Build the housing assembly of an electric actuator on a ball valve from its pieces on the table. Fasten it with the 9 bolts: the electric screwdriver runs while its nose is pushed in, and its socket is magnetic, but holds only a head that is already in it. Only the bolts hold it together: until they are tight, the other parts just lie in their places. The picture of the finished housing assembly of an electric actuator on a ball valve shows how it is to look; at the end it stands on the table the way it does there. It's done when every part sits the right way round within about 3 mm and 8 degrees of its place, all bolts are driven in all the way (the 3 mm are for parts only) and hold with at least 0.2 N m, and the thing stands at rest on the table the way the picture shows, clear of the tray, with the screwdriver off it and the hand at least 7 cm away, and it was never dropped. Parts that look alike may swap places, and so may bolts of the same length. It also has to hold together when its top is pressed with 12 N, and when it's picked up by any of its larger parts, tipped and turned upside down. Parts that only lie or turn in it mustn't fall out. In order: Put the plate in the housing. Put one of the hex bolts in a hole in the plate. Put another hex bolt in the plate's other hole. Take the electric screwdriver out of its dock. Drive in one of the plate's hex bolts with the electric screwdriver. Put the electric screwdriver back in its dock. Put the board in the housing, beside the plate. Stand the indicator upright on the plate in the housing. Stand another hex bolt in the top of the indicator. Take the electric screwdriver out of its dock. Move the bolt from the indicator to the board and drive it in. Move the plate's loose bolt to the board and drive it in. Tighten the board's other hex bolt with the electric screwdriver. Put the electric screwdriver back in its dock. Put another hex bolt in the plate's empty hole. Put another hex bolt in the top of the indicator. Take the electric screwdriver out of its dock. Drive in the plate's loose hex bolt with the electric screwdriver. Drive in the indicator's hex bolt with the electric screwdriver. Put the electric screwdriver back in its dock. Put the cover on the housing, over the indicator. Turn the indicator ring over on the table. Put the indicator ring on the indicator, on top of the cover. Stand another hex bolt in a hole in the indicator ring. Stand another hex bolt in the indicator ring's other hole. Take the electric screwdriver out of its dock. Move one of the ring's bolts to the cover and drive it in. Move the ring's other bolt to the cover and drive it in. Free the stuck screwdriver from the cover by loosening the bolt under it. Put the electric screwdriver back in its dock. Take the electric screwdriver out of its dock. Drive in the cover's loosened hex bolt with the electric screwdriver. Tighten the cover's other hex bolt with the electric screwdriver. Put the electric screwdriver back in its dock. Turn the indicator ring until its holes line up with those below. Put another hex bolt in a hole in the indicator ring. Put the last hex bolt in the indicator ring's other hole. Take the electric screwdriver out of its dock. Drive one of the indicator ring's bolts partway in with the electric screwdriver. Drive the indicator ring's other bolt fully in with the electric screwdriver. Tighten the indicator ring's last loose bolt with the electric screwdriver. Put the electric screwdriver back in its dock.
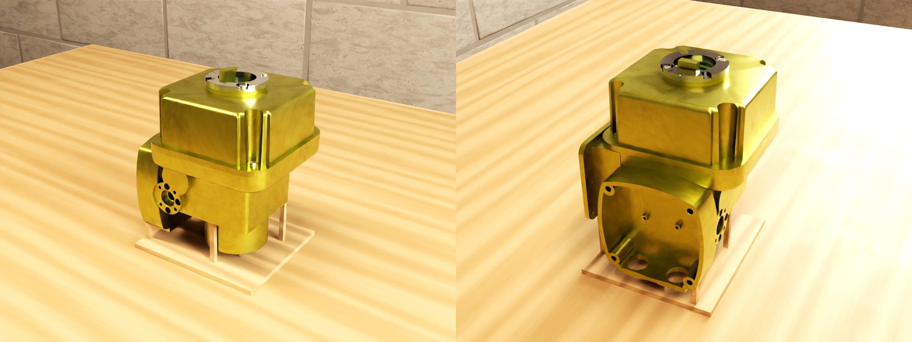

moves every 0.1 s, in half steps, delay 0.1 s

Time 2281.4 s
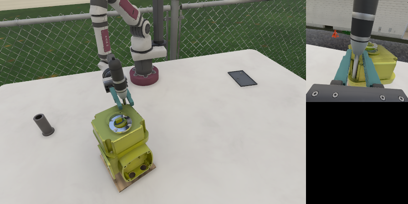C541 R476590350540507409408500460026

hold
hold
hold
hold
hold
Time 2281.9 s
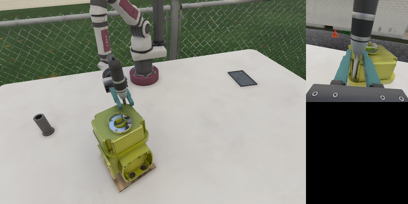C541 R476590350540507409408500460026

hold
hold
hold
hold
hold
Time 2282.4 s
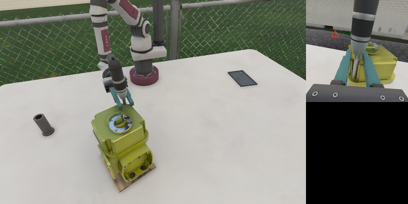C541 R476590350540507409408500460026

hold
hold
hold
hold
hold
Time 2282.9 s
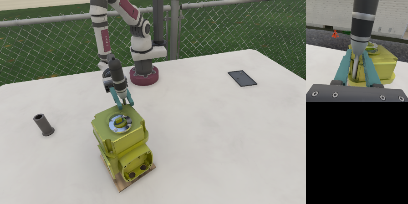C541 R476590350540507409408500460026

hold
hold
hold
hold
hold
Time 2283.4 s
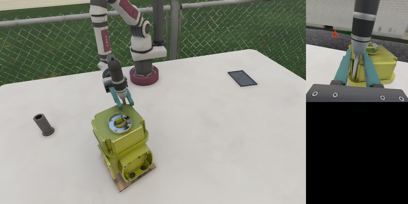C541 R476590350540507409408500460026

hold
hold
hold
hold
hold
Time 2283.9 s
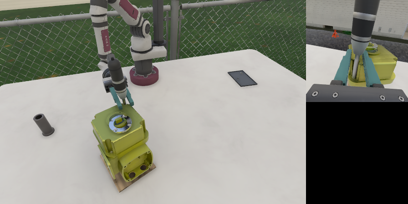C541 R476590350540507409408500460026

hold
hold
R500500500500500500486
hold
hold
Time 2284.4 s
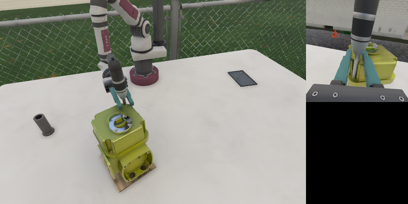C541 R476590350540507409408500460019

hold
hold
hold
hold
hold
